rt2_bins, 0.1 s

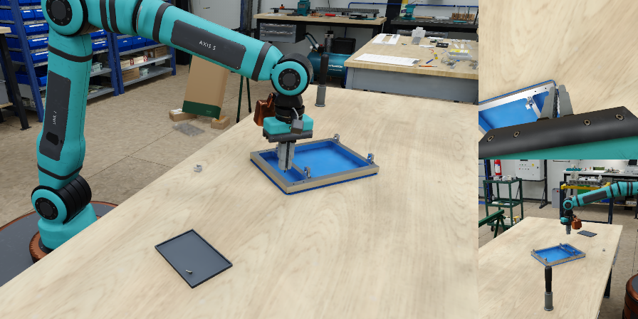R 770 45 102, -1 0 -100, -80 -60 1, 6. Base. Camera 928 -765 518, -29 85 -44, 94 33 0

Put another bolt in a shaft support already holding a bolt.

0 132 143 127 119 119 135 255 128 128 128
